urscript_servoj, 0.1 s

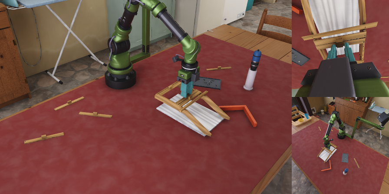R joints 5 24 15 105 -24 61 -5, 404 54 102, 1 -1 -100, 5 -100 1, 26. Camera 985 -755 771, -59 56 -58, 69 73 1
servoj([0.0787, 0.4112, 0.2604, 1.8409, -0.4226, 1.0588, -0.0791])
rq_move(184)

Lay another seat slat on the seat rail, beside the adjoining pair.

servoj([0.1055, 0.3760, 0.2600, 1.8342, -0.4225, 1.1066, -0.1310])
